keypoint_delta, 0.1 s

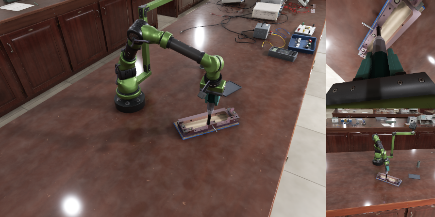R 201 633 824, 12 96 24, -90 0 43, 34. Camera 1572, -1 63 77, 100 2 0

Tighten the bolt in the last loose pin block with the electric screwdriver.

R500505500469499514529499485
